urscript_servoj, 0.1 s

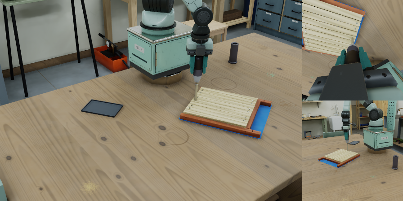R joints 54 39 56 139 114 -35 -89, 311 -62 171, 0 0 -100, -56 -83 0, 36. Camera 1258 -960 778, -71 50 -50, 58 82 0
servoj([0.9353, 0.6871, 0.9828, 2.4324, 1.9847, -0.6159, -1.5479])
rq_move(157)

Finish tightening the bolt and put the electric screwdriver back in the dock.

servoj([0.9367, 0.6913, 0.9803, 2.4332, 1.9821, -0.6117, -1.5481])
rq_move(184)
